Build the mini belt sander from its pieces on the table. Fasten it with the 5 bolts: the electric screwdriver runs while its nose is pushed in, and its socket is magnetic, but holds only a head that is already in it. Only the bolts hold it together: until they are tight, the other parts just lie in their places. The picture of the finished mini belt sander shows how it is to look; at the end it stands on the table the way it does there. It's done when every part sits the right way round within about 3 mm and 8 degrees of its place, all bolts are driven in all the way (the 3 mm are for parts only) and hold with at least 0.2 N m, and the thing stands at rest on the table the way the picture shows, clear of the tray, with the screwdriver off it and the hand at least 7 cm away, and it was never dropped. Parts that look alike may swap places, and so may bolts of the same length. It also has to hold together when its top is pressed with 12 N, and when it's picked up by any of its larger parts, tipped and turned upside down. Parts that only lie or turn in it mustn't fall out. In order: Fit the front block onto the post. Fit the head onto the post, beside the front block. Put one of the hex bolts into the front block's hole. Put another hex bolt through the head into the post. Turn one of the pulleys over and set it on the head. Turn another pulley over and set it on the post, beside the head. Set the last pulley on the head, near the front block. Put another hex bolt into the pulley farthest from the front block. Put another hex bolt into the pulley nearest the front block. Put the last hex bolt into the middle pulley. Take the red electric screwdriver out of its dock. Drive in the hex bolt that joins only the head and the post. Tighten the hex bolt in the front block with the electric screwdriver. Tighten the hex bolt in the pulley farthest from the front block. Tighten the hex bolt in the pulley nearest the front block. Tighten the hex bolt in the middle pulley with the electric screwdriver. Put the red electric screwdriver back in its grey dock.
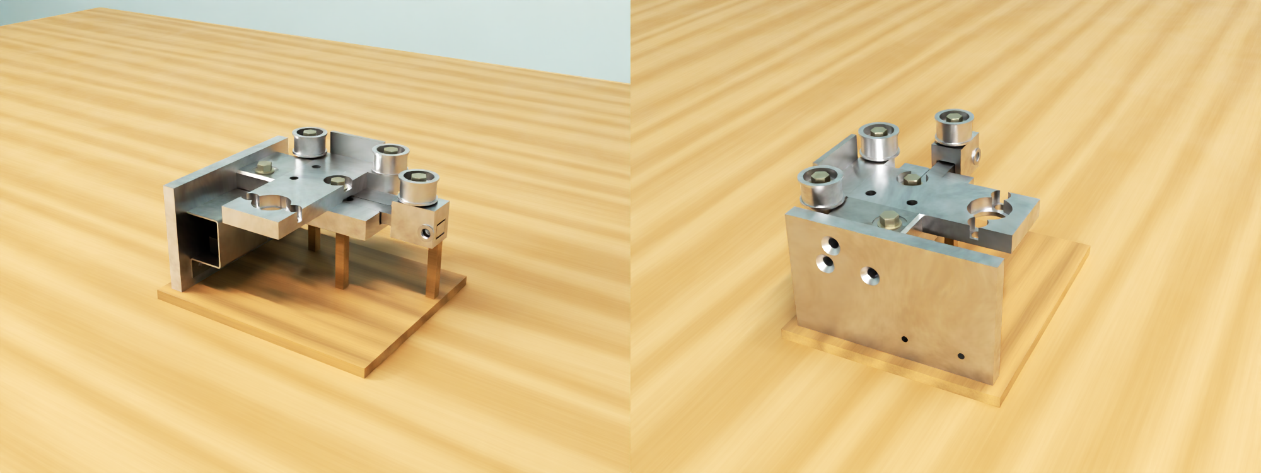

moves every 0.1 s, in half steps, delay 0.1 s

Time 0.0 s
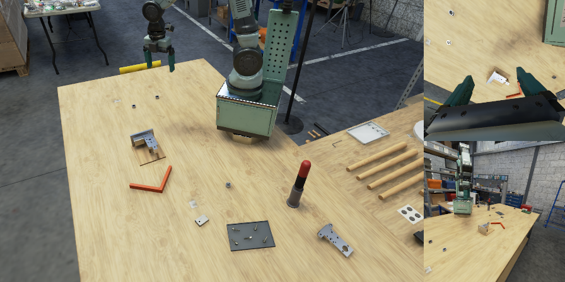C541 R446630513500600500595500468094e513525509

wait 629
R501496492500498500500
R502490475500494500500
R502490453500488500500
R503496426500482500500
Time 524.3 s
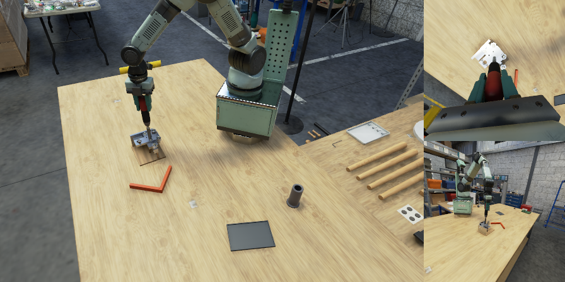C541 R433653471500600500600500494032e494540474

R502506500
R504504497
hold
R504502499
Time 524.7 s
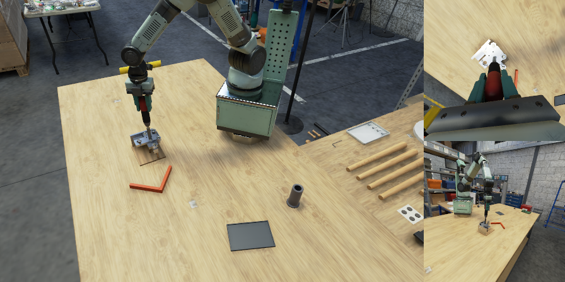C541 R434654471500600500600500494032e494540473

hold
R500498500
hold
hold
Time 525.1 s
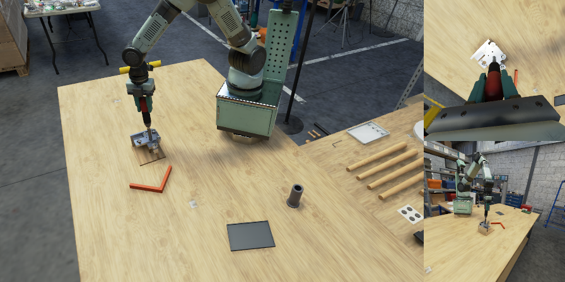C541 R434654471500600500600500494032e494540474

hold
hold
Re489492532
hold
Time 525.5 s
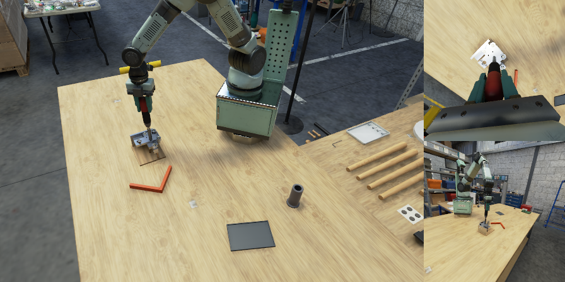C541 R434655471500600500600500494032e493540476

hold
hold
R500500500
R500506500
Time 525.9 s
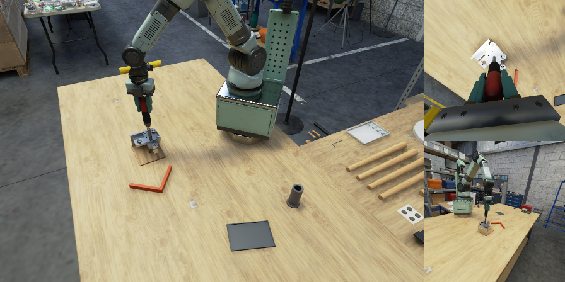C541 R434654471500600500600500494032e492539478

R500510500
R500512500
hold
R500508500
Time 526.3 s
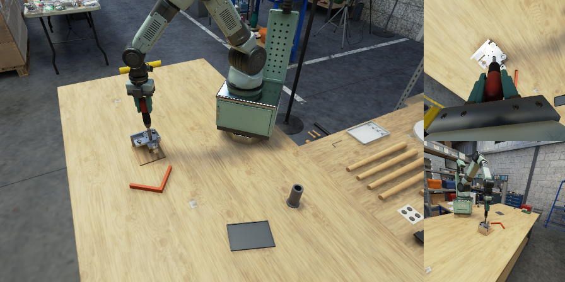C541 R434656471500600500600500494032e492540477

hold
R502510500
hold
hold
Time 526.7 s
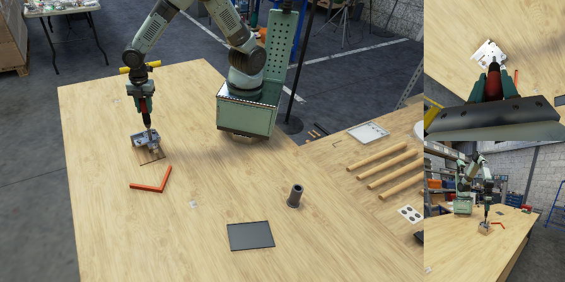C541 R434656471500600500600500494032e492540477

R500510500
hold
hold
hold
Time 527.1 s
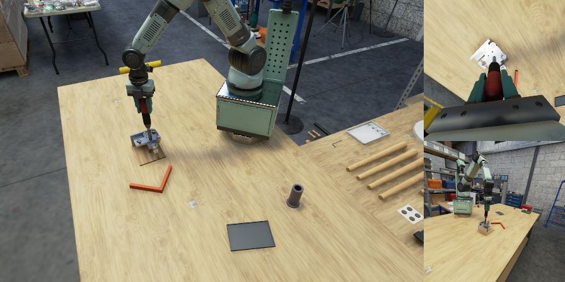C541 R434656471501600500600499494032e491540477

R502510500
hold
hold
R500510500
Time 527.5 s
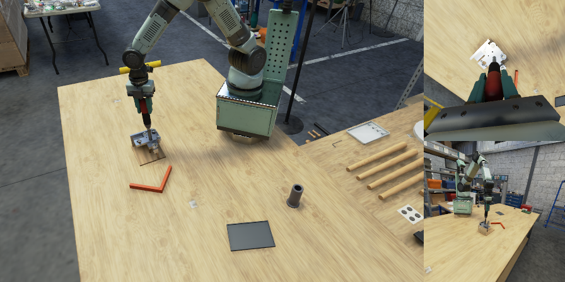C541 R434656471500600500600500494032e491540477

hold
hold
R502510500
hold
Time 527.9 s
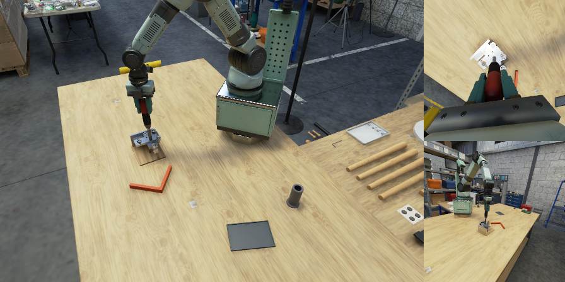C541 R434656471501600500600499494032e491540477

R502510500
hold
R500510500
hold
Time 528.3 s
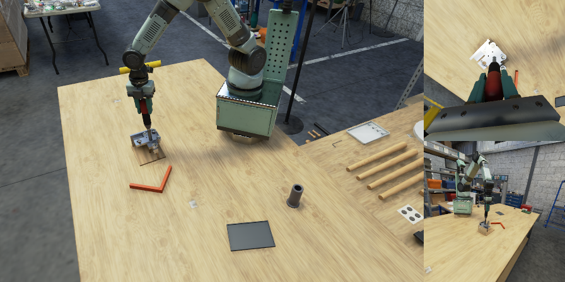C541 R434657471500600500600500494032e491541477

hold
R502510500
hold
R502510500
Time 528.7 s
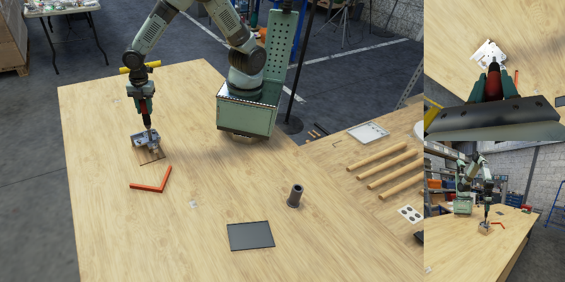C541 R434657471500600500600500494032e491541477

hold
R500510500
hold
hold
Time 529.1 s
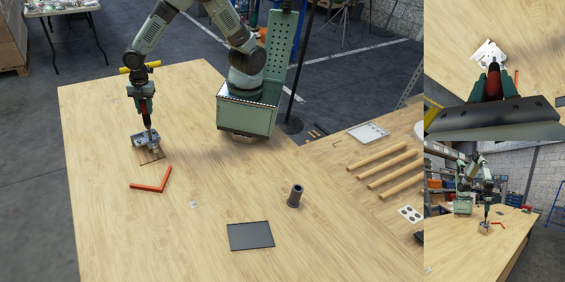C541 R434657471501600500600499494032e491541477

R502510500
hold
R502510500
hold
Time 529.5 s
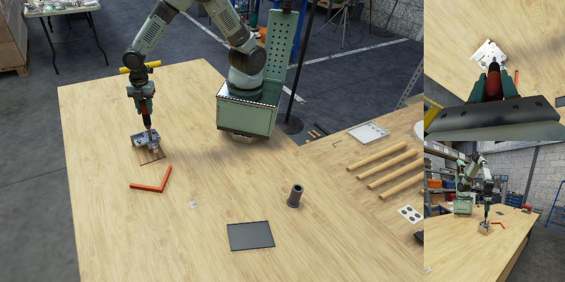C541 R434657471500600500600500494032e491541477

R500510500
hold
hold
hold
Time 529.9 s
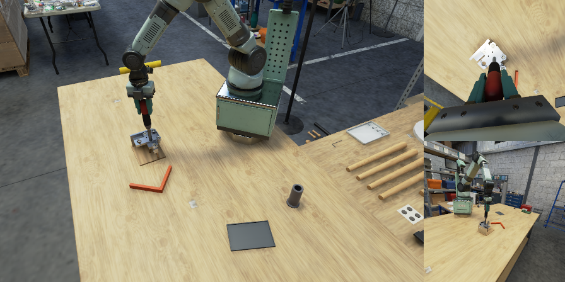C541 R434657471501600500600499494032e491541477

hold
hold
hold
Re471492566
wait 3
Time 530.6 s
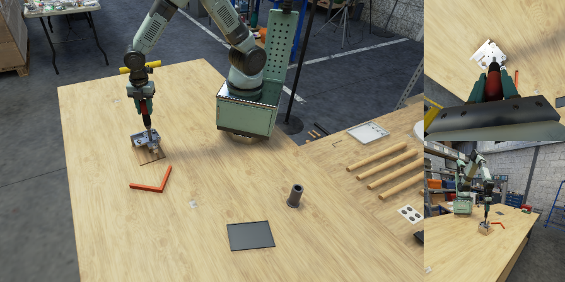C541 R434657471500600500600500494032e488540485

hold
hold
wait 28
R502510500498498502500
R502500500498494502500
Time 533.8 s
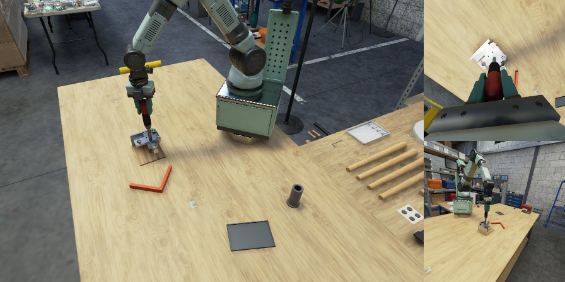C541 R434657471500600500600500494032e488539485

R502464498
R496434503
R484440515500502500500
R471468532500504500500
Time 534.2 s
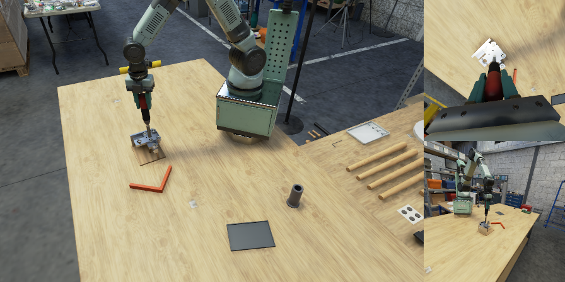C541 R433648472500600500600500496032e492536488

R466498538500504500500
R468512536500504500500
R478518526
R488516512
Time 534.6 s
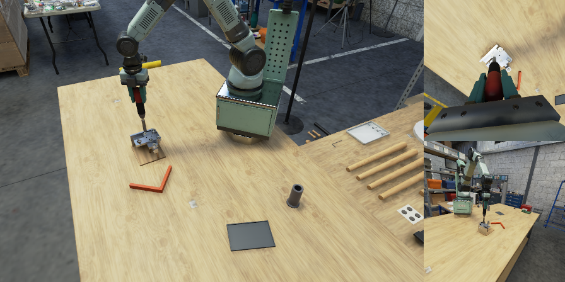C541 R427649479500600500600500493032e488538490

hold
hold
R500498500
hold
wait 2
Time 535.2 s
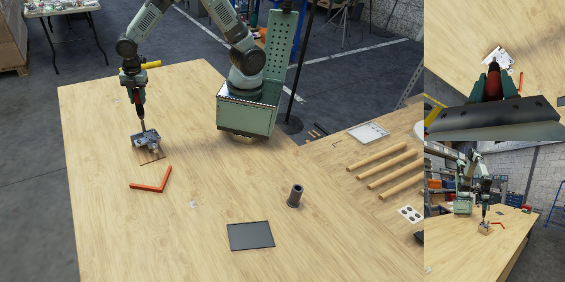C541 R426651480500600500600500493032e487539490

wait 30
R500500500
R500506500
R500510500
R500512500
R500512500
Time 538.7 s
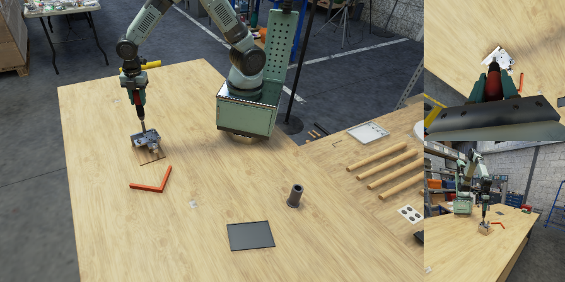C541 R426653479500600500600500493032e486539490

R500514500
hold
R502510500
hold
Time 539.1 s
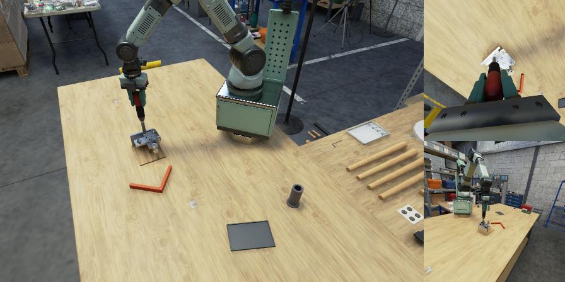C541 R426654479500600500600500493032e485540490

hold
R500508500
hold
R502508500
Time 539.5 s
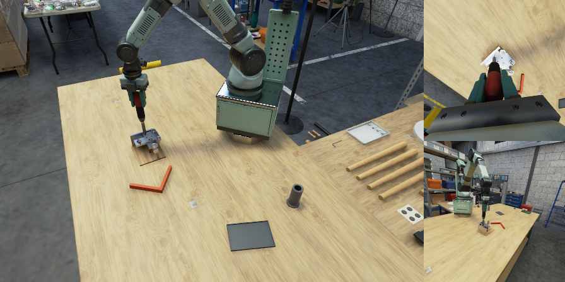C541 R426655479500600500600500493032e485540489

R502508500
hold
R500510500
hold
